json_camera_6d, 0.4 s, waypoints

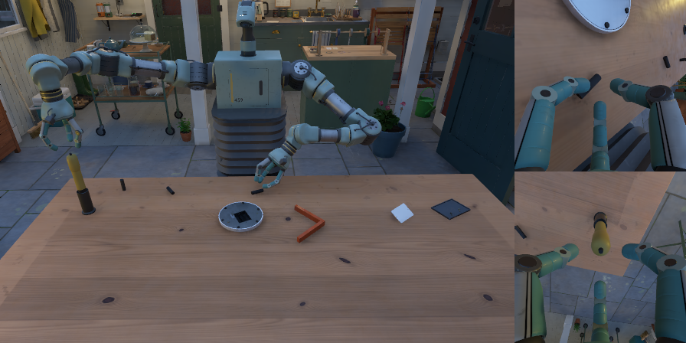R -629 -95 1164, 1 86 51, -97 -12 23, 62, tips 0 -39 147, 34 19 146, -34 19 147. L 15 37 1370, -65 76 10, -63 -46 -62, 30, tips 0 23 146, 20 -12 147, -20 -12 146. Base. Camera 1545, -1 -86 -51
{"right": {"position": [-0.629, -0.095, 1.164], "rotation": [-0.261, 0.498, -0.827, -0.965, -0.122, 0.231], "gripper": 0.062, "thumb": [0.000, -0.039, 0.147], "index": [0.034, 0.019, 0.146], "middle": [-0.034, 0.019, 0.147]}, "left": {"position": [0.015, 0.037, 1.370], "rotation": [0.429, 0.462, -0.776, -0.633, -0.460, -0.623], "gripper": 0.030, "thumb": [0.000, 0.023, 0.146], "index": [0.020, -0.012, 0.147], "middle": [-0.020, -0.012, 0.146]}, "base": [0.000, 0.000, 0.000]}

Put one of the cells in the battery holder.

{"right": {"position": [-0.629, -0.094, 1.164], "rotation": [-0.261, 0.498, -0.827, -0.965, -0.121, 0.231], "gripper": 0.062, "thumb": [0.000, -0.039, 0.147], "index": [0.034, 0.019, 0.147], "middle": [-0.034, 0.019, 0.147]}, "left": {"position": [0.003, 0.035, 1.363], "rotation": [0.422, 0.457, -0.783, -0.897, 0.088, -0.433], "gripper": 0.030, "thumb": [0.000, 0.023, 0.146], "index": [0.020, -0.012, 0.147], "middle": [-0.019, -0.011, 0.146]}, "base": [0.000, 0.000, 0.000]}
